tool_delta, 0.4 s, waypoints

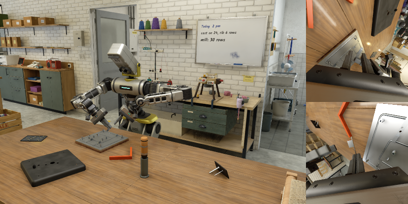R -282 535 1513, 68 72 -11, -70 69 16, 1. L -218 500 1461, -68 73 -3, -72 -67 -17, 27. Base. Camera 666, 0 24 97, 100 0 0

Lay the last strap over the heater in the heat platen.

R501487507502496489499 L497508504497490525500 B500500500
